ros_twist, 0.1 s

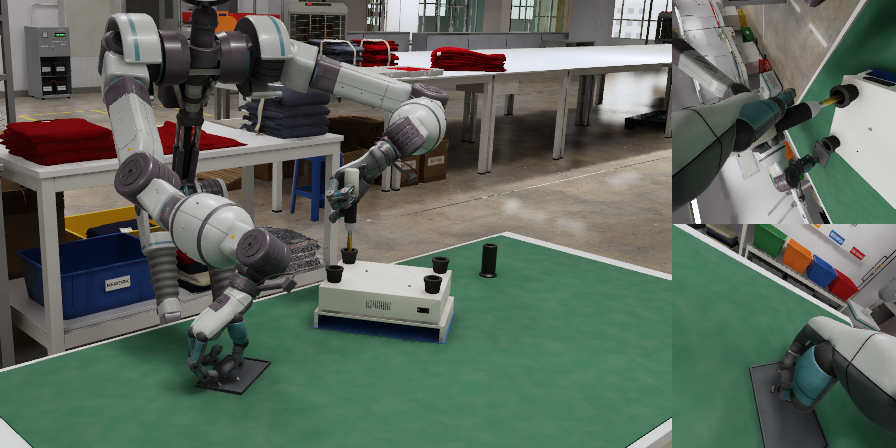R 926 -277 15, 6 1 -100, 9 -100 0, 0, tips 24 45 133, 27 73 135, 9 55 93. L 681 124 252, 67 -59 -45, 72 66 22, 0, tips 85 -118 97, 31 -51 99, 7 -52 90. Base. Camera 2296 -790 715, -84 47 -26, 48 88 3

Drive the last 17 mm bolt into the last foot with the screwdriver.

right_twist: {linear: {x: -0.001, y: -0.007, z: -0.033}, angular: {x: 0.00, y: 0.00, z: 0.00}}
right_gripper: {position: 0.001}
right_thumb: {thumb_x: 0.000, thumb_y: 0.000, thumb_z: 0.000}
right_index: {index_x: 0.000, index_y: 0.000, index_z: 0.000}
right_middle: {middle_x: 0.000, middle_y: 0.000, middle_z: 0.000}
left_twist: {linear: {x: 0.000, y: 0.000, z: 0.000}, angular: {x: 0.00, y: 0.00, z: 0.00}}
left_gripper: {position: 0.000}
left_thumb: {thumb_x: 0.000, thumb_y: 0.000, thumb_z: 0.000}
left_index: {index_x: 0.000, index_y: 0.000, index_z: 0.000}
left_middle: {middle_x: 0.000, middle_y: 0.000, middle_z: 0.000}
cmd_vel: {linear: {x: 0.000, y: 0.000}, angular: {z: 0.00}}
